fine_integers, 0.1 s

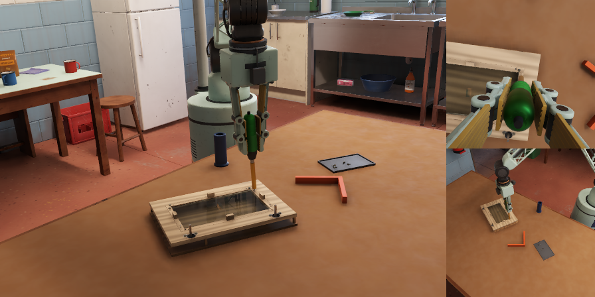R -153 -755 169, 2 6 -100, 100 6 2, 31. Base. Camera -535 -1809 574, 26 90 -35, 95 -30 -5
-15258,-75486,16927,-21396,-22645,-825,3123,0,0,0

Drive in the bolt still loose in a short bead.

-15546,-75373,16711,-21412,-22644,-569,1995,2,0,0
